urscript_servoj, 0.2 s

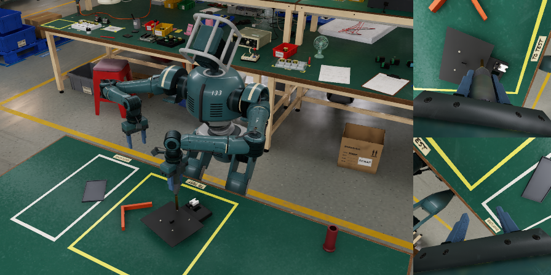R joints 68 68 -63 135 -91 100 0, 319 -249 172, 0 0 -100, 91 -42 0, 60. L joints 88 23 -85 87 -92 94 -37, 494 75 177, -1 0 -100, -98 17 0, 37. Torso joints 353. Base. Camera 1550 816 1202, -74 -42 -53, -49 87 -1
servoj([1.1923, 1.1860, -1.1076, 2.3573, -1.5888, 1.7449, 0.0031]) # right
rq_move(117) # right
servoj([1.5421, 0.4065, -1.4789, 1.5129, -1.5976, 1.6481, -0.6417]) # left
rq_move(169) # left
set_torso([0.353])
set_base([0.000, 0.000, 0.0000])

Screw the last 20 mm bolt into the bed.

servoj([1.1921, 1.1851, -1.1079, 2.3556, -1.5886, 1.7451, 0.0022]) # right
servoj([1.5322, 0.4075, -1.4843, 1.5133, -1.6057, 1.6373, -0.6429]) # left
rq_move(255) # left
set_base([0.000, 0.000, 0.0001])
